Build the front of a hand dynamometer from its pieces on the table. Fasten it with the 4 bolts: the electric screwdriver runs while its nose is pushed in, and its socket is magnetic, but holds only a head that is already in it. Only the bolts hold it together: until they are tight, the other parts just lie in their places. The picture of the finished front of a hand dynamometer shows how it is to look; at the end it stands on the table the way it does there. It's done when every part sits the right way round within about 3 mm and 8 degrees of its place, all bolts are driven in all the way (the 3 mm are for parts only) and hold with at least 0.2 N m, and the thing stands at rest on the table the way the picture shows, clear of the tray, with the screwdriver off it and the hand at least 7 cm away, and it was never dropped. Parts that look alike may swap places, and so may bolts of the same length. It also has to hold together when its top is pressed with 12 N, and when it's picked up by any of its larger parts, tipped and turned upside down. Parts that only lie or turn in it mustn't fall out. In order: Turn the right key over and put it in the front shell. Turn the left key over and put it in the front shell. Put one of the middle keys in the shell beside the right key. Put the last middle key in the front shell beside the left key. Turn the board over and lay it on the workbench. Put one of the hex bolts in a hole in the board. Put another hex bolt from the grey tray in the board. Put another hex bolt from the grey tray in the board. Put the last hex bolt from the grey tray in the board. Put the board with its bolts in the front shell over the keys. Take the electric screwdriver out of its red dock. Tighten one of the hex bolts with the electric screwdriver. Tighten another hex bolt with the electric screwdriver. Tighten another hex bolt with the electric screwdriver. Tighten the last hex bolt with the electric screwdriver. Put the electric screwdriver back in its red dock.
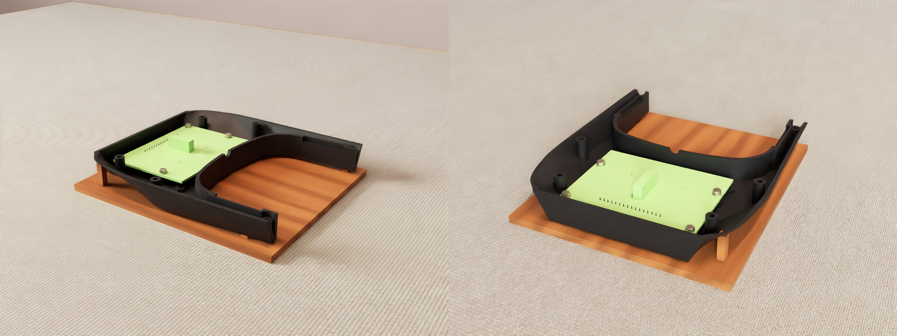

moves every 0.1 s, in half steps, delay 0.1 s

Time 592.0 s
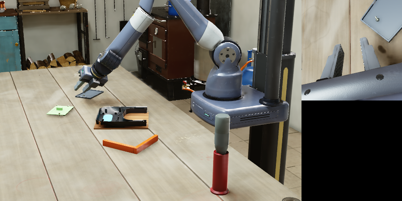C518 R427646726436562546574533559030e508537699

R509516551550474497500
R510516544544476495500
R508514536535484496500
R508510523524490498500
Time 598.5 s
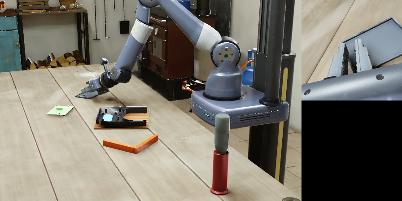C518 R429651737429546553561503579011e502545704

R495508506500504500500
R495510506
R495510506500504500500
R495508506
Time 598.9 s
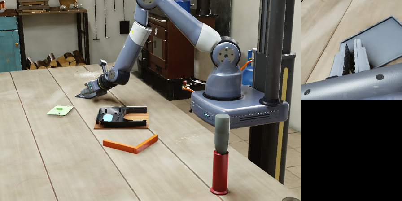C518 R428653739430546555563503577011e500548704

R495508504
R498506503
hold
R502500501
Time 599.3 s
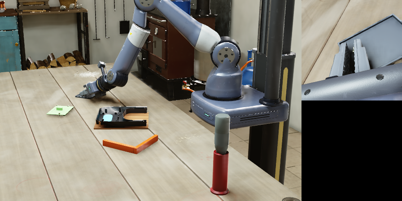C518 R427654739431546556564503577011e499549704

hold
R503500500
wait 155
R502500501500500500497
hold
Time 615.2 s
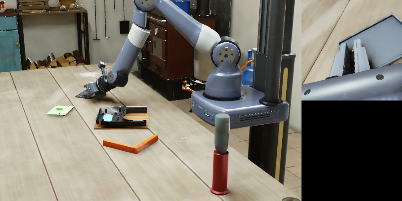C518 R427654739431546556563502577011e499549704

hold
R500500500500500500497
hold
hold
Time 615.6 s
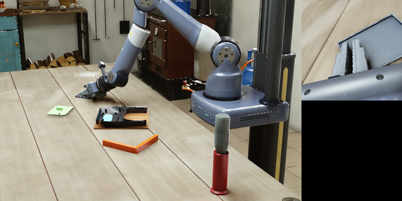C518 R427654739431545556564502577006e499549704

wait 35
R500498500
R500494500
R500490500
R500488500
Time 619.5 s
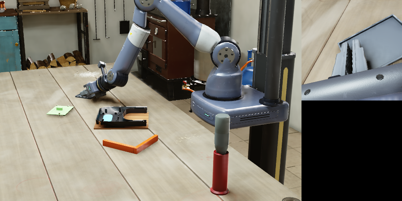C518 R427653739431546556563502577006e499549704

R502490501
R503494500
hold
hold
hold
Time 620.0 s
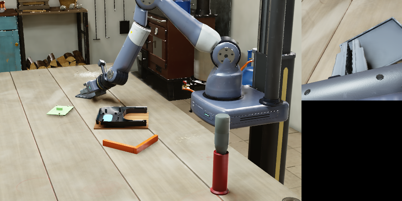C518 R427652739431546556563502577006e500548704

hold
R502498501
R502490501
R502476501e500478500
R500460500e496462499
R500448500e496450499
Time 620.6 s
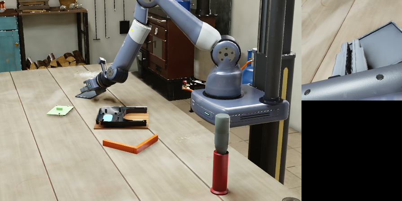C518 R427646739431545556564502577006e501543704

R503444500e496444499
R503442500e496442499
R500448500e492448501
R500460500e490456500
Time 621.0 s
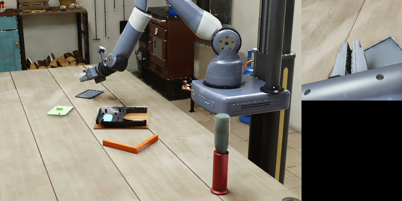C518 R427634739431545556564502577006e502531704

R502474501e487470501
hold
hold
hold
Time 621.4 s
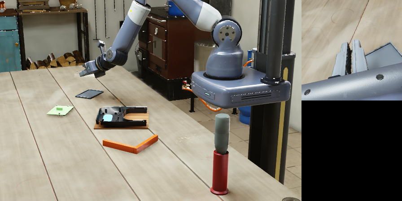C518 R427633739431546556564502577006e500528704

hold
hold
hold
B501499500
B509495500
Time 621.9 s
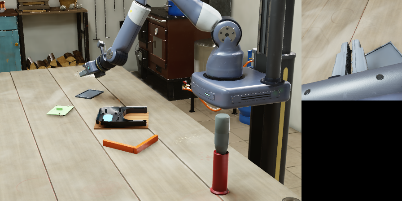C518 R427632739431545556564502577006e500528704

B523487500
B535480500
B540477500
B538479500
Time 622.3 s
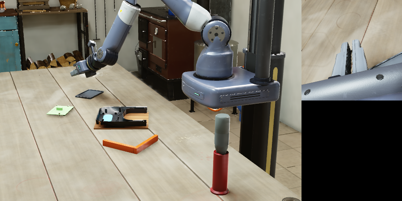C518 R412632742431545556563502577006e485528707

B528484500
B514492500
hold
hold
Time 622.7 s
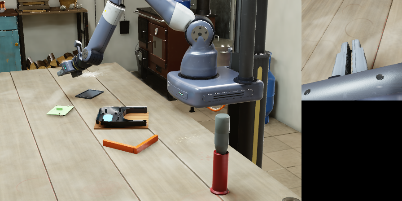C518 R403632743431546556564502577006e476527708

R501498498
hold
hold
hold
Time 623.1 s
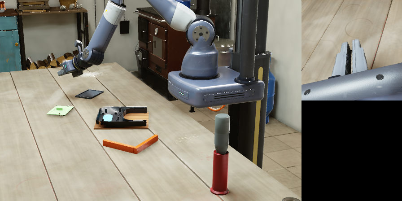C518 R403632743431546556563502577006e476528708

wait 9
R501500496500500497500
R502504484496500492500
R502510470492498484500
R500514456486498475500
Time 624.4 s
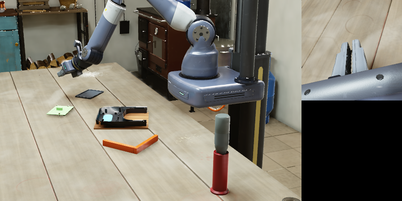C518 R404634738435554553563500578006e477526706

R497516443484496468500
R498516439482496467500
R499518440481496469500
R500516443482496470500
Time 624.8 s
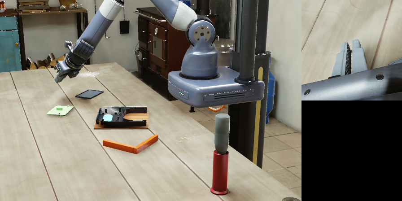C518 R403638727447572544561496579006e479524701

R498514442484494471500
R499516440482494470500
R500518436479494467500
R498524424476494462500
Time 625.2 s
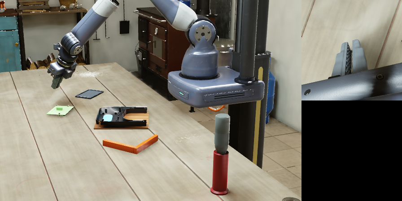C518 R402642711466589530556494583006e478525698

R498532414472492457500
R497536399468490452500
R499534393465488452500
R502530400464488454500
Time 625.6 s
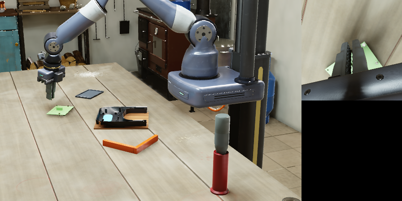C518 R400649690497600506547496588006e470538694

R502524420470492460500
R503518442478494472500
R503512465487496483500
R503504485
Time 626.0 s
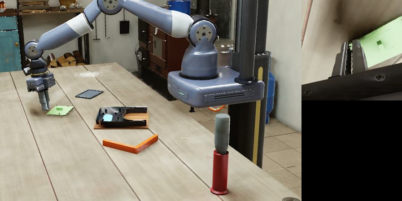C518 R400652679515599493543500590006e464552692

R501500498498500499500
hold
hold
hold
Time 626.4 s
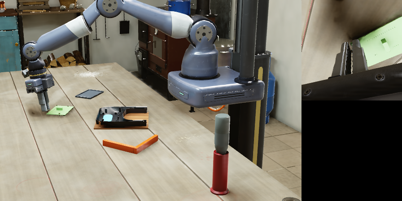C518 R400653678516598492543500590006e464553692

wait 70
R502500501
R502502501
R502502501
R503502502
R504504501
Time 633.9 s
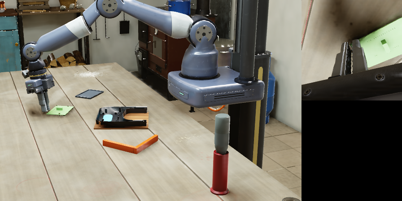C518 R401653679516598492543500590006e464553692

hold
R502502501
hold
R500500503
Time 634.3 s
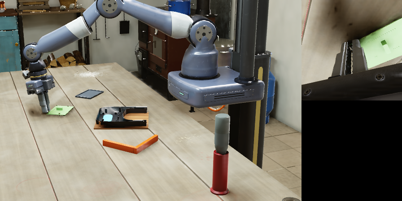C518 R401654679516598492543500590006e464553692

hold
R502500501
R502498501
hold
hold
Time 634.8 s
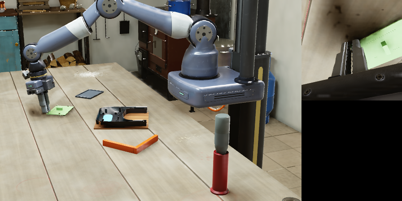C518 R401654679516598492543500590006e464553692

hold
hold
hold
hold
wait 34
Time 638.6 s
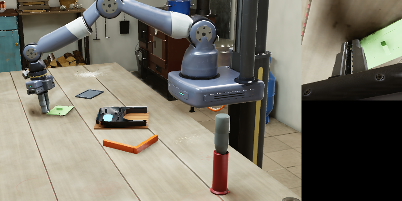C518 R401654679516598492543500590006e464553692

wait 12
R503500500497502500500
R503500500496502502500
R503500500496500502500
R501500498497500500500
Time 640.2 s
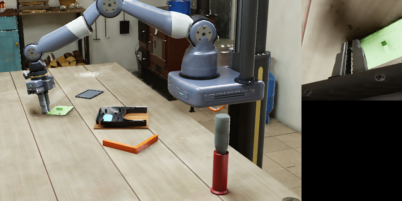C518 R401654679515598490544503590006e464553693

hold
hold
R502500501
hold
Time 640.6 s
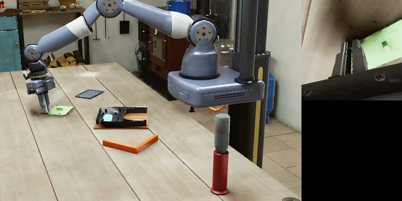C518 R401655679515598490544503590006e464553693

R502500501
R502500501
hold
R500500500
hold
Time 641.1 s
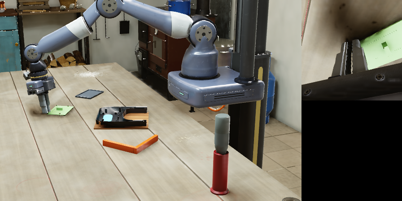C518 R401655679515598489544503590006e464553693

hold
hold
hold
hold
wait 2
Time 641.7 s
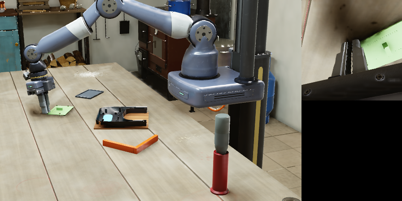C518 R401655679515598490544503590006e464553693

hold
hold
hold
hold
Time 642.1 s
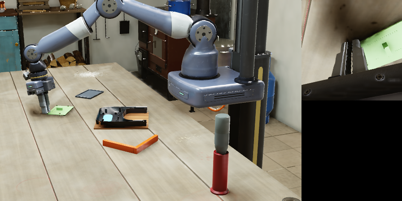C518 R401655679515598490544503590006e464553693

hold
hold
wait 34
R503498500499500502514
hold
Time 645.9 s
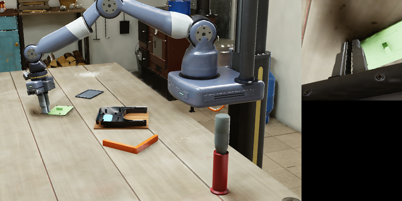C518 R401655679515598489544503590006e464553693

R502498501
hold
hold
hold
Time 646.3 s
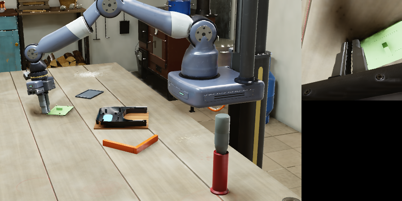C518 R401655679515598489544503590014e464553693

hold
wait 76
R502496501
R500490500
R502478501
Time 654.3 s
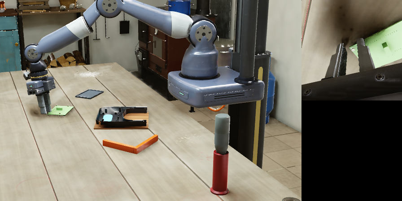C518 R401655679515598489544503590020e464553693

R505464504502498501500
R512454511504492505516
R525454523506482509500
R534466535508474513500
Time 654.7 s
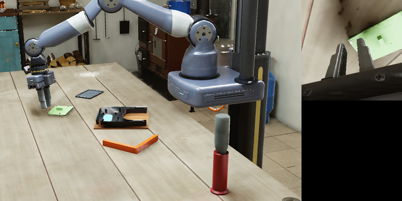C518 R403646681512599493537503593032e468543693

R539490538510472517500
R535508533508474516500
R527516524506480512500
R514514515504488505500
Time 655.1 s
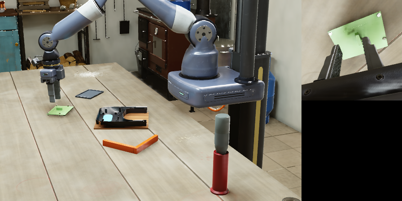C518 R410646688501600499519500598036e473533695

R507506508
hold
hold
hold
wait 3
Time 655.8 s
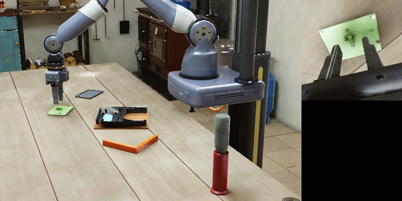C518 R411647689501600500517500598036e473532695

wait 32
R502500501500500503482
R502502501
R503508500500500500500
R504516498
R502524497
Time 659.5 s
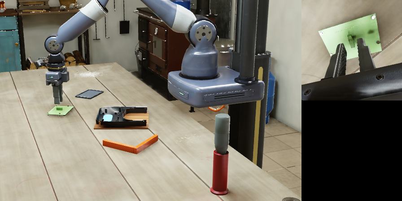C518 R411649689500600500517500598018e473533695

R501524498
R501522498498500499500
R500516500
R502508501
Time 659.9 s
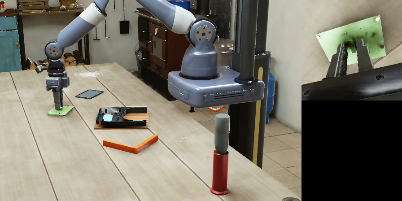C518 R411654688501600500517500598018e471537694

R502504501
hold
hold
hold
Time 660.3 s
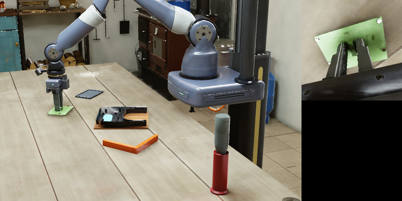C518 R411655688501600500517500598018e470537694

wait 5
R503498500500500500495
hold
R502498501500500500496
hold
R502498501499500502497
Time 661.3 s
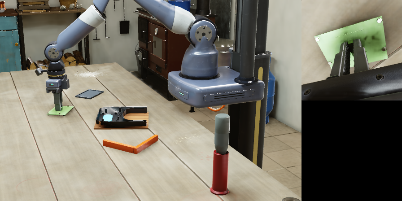C518 R411655688501600500517500598009e470537694

hold
hold
hold
R502498501500500500497
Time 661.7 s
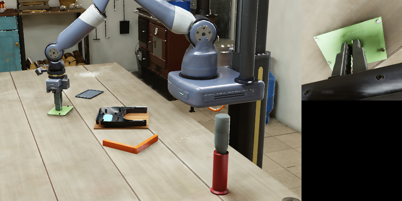C518 R411655688501600499517501598006e470537694

hold
hold
R502498501500500500505
hold
